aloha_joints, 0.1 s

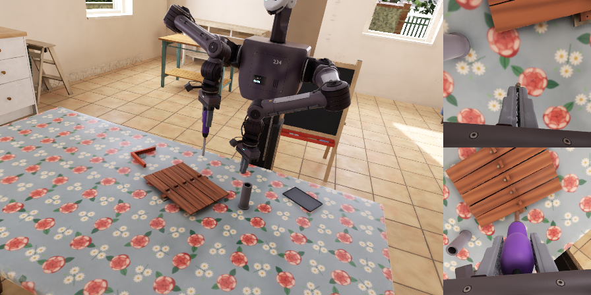R joints 126 36 -119 114 -73 23 28, 437 -150 293, 0 0 -100, -69 -72 0, 35. L joints 89 18 -113 106 -64 -9 -45, 392 23 95, 4 -5 -100, -65 -76 1, 2. Torso joints 761. Base. Camera 1495 277 781, -84 -28 -46, -37 92 12
[1.558, 0.322, -1.973, 1.843, -1.120, -0.161, -0.790, 0.01, 2.205, 0.631, -2.077, 1.997, -1.266, 0.408, 0.497, 0.31, 0.761, 0.000, 0.000, 0.000]

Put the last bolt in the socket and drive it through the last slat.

[1.550, 0.411, -2.011, 1.940, -0.918, -0.302, -1.053, 0.00, 2.204, 0.630, -2.077, 1.997, -1.266, 0.408, 0.497, 0.00, 0.760, 0.000, 0.000, 0.001]
